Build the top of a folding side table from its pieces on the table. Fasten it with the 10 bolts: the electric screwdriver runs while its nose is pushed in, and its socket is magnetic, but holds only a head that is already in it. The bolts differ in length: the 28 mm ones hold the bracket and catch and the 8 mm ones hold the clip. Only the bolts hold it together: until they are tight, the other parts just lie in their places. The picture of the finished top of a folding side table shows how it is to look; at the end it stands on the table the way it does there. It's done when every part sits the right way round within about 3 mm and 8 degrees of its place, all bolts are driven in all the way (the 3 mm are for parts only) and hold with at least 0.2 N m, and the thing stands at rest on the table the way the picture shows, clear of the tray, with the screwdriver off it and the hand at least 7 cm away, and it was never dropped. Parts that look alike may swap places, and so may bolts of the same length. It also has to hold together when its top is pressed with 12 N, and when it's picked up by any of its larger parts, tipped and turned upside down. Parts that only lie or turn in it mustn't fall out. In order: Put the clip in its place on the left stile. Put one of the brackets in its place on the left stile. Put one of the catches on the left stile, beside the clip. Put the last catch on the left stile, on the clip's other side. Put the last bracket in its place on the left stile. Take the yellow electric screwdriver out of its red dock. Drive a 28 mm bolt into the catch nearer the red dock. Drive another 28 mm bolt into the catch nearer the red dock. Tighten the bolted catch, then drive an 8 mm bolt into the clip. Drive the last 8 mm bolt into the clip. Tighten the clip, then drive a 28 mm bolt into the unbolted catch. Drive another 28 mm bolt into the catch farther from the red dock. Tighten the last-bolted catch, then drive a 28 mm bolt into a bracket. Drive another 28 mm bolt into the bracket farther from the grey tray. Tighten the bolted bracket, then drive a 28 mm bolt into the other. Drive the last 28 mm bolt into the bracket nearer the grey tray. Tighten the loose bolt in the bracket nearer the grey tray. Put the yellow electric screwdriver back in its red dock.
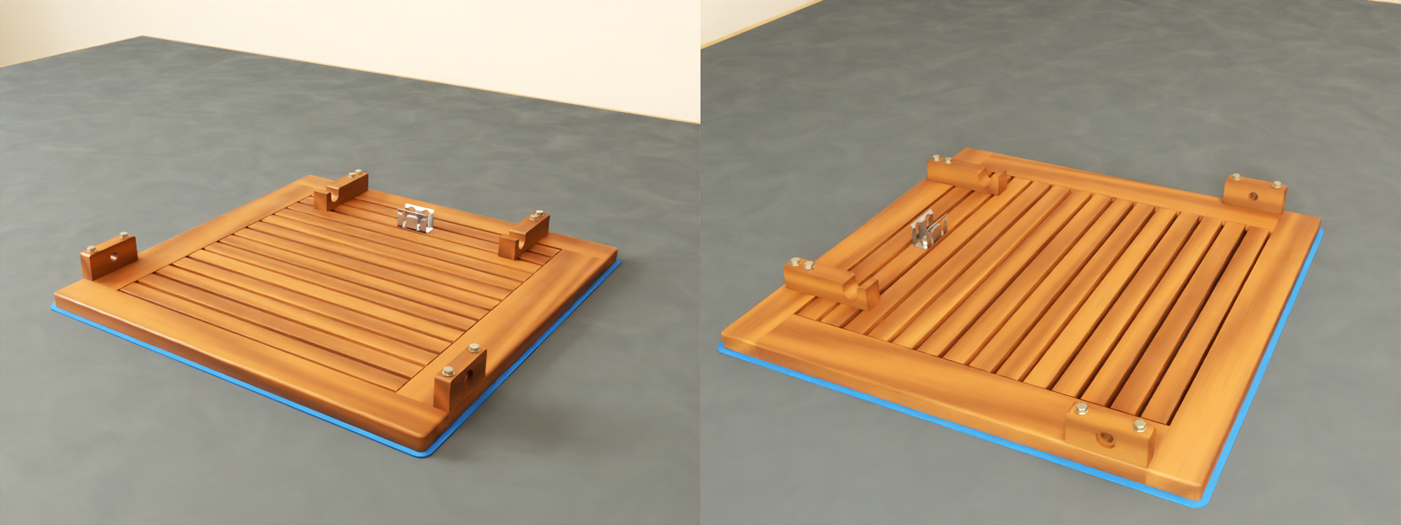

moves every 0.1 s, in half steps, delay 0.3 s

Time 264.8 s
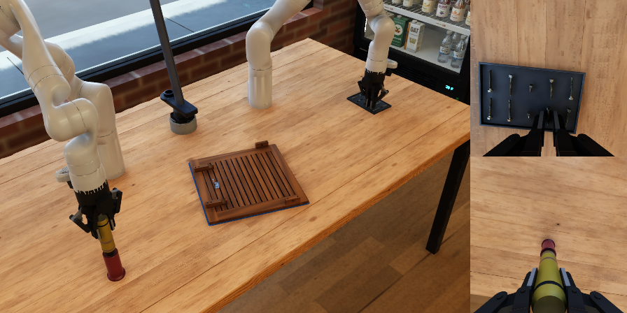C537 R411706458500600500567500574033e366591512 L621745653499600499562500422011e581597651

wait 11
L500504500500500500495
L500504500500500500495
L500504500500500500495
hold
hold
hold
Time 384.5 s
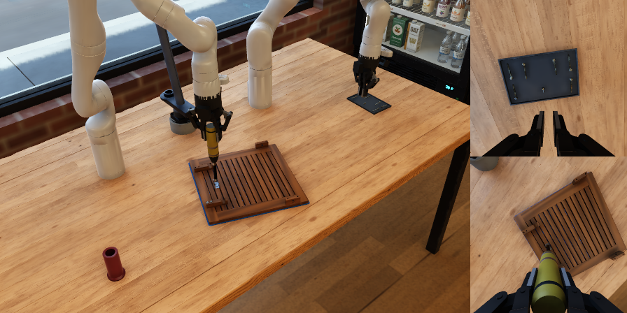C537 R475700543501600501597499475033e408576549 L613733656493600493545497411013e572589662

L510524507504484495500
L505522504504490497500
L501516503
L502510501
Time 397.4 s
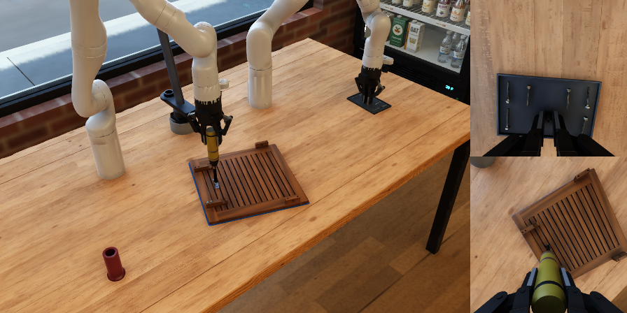C537 R475703542501600501597499475033e409577547 L619745661500600498561498421012e581596658

R500502500 L491478491
L490484493
L488494492500502500495
L490502493
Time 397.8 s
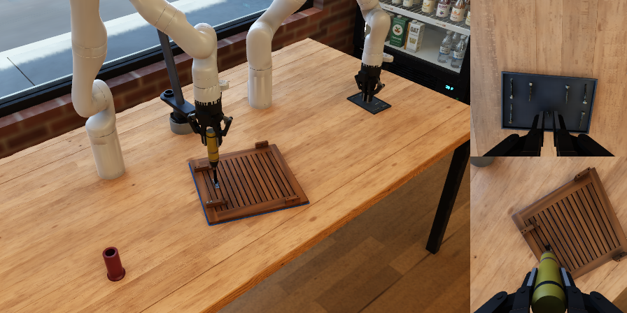C537 R475704542501600501597499475033e410577546 L619742660500600498561498421014e579594658

L494508495
L497510496
L500506500
hold
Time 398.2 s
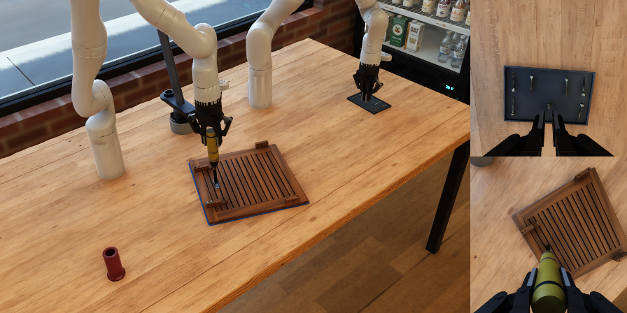C537 R475704542501600501597499475033e410577546 L617741659500600498560498420011e577592657

hold
hold
hold
hold
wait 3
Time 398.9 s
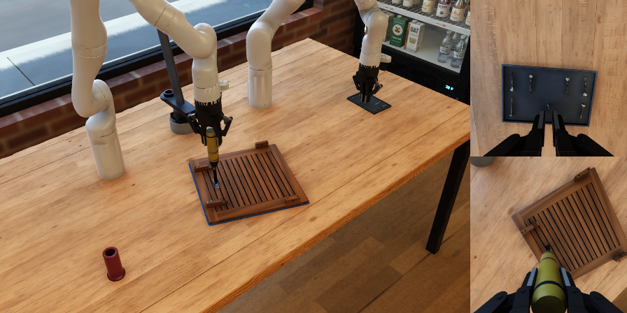C537 R475704542501600501597499475033e410577546 L616742659500600498560498420011e577593657

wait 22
L501502498500498500500
R500500500 L501506498
R499498502 L501510498500498500500
R497498501 L501510498
L500510500499498502500
R498500499 L500510500
L500510500
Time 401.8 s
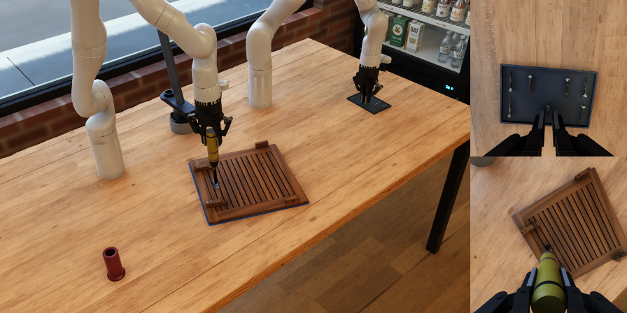C537 R474704542501600501597499475033e410577547 L617743658500600498561498421011e578594657

R501502498 L500508500
hold
hold
hold
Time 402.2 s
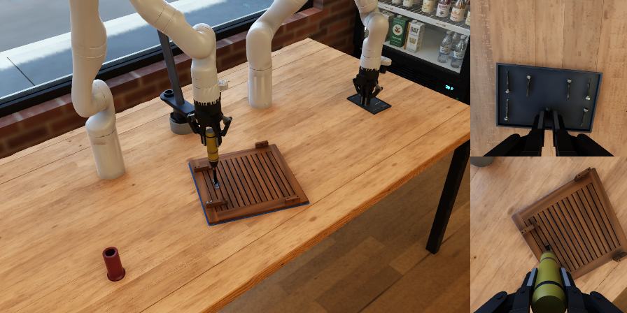C537 R474704542502600501597498475033e409577547 L617745658499600497562498421011e580595657

hold
hold
hold
hold
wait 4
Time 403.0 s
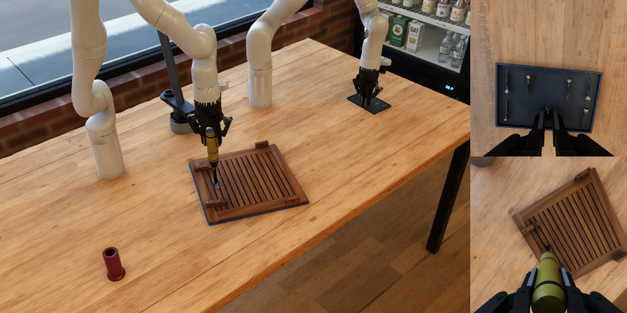C537 R474704542501600501597499475033e409577546 L617745658499600497562498421010e580595657

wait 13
L500504500500500500490
hold
R498504499 L502506501
R498508499
R500512500 L501502498
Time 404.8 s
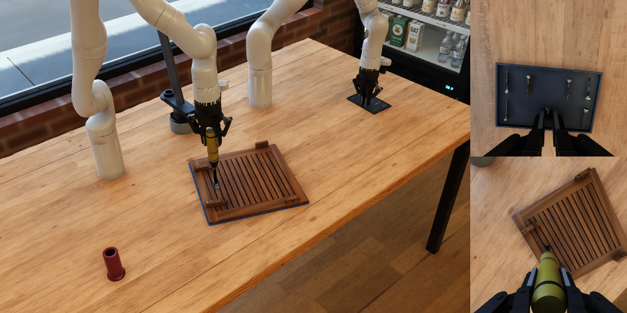C537 R474704542501600501597499475033e409577546 L617745658499600497562498421011e580595657

R500512500
L500504500
R498506499
R498504499 L499502497
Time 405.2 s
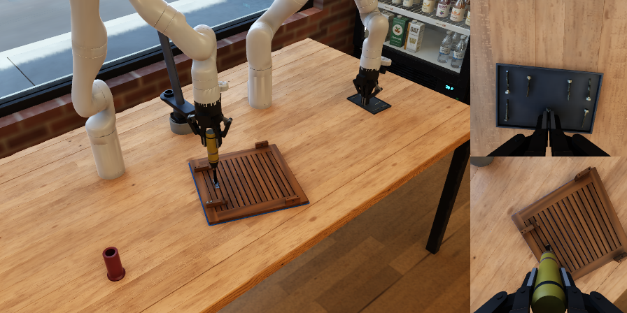C537 R474705542502600501597499475033e410577546 L617745659499600498562499421002e580595657

R500504500
L498504499
L500502500
R497506501 L500496500
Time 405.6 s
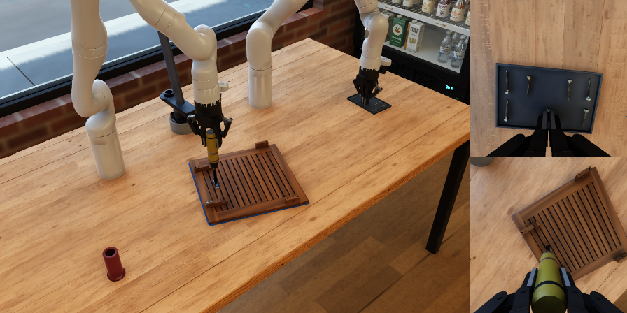C537 R474705542501600501597499475033e410577546 L617745658499600498562498421002e580595657

L500484500e488490507
L499470502
R500502500 L501462503
L500462500
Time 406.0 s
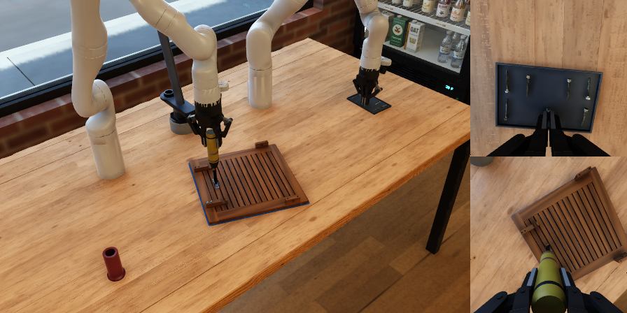C537 R474705542501600501597499475033e410577546 L617745658499600497562499421002e580595657

R500500500 L501466498
R499498502 L500478500
R499496502 L502488501
hold
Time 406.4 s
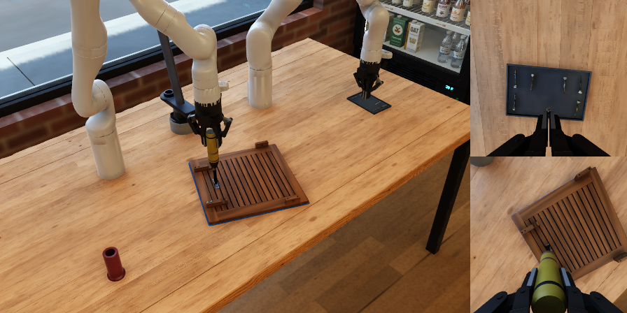C537 R474705542501600501597499475033e410577546 L617738658500600497562498421002e575591658

R502498501
hold
hold
R500498500
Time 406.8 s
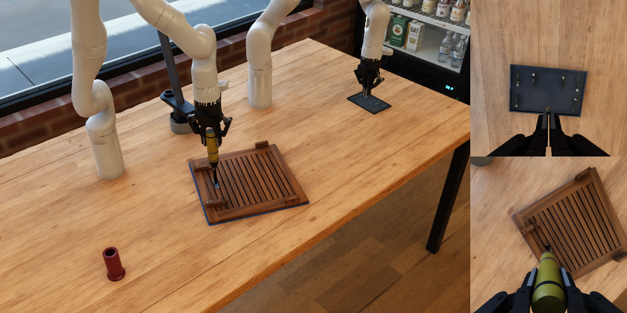C537 R474704542502600500597499475033e410577547 L617735658499600497562498421002e573590658

hold
hold
hold
hold
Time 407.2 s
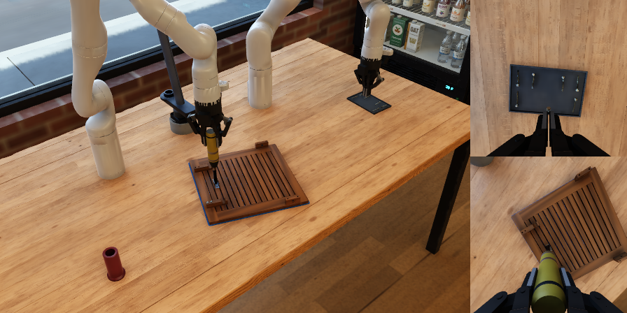C537 R475704542501600500597499475033e410577547 L617735658499600497562498421002e573590658

hold
hold
hold
hold
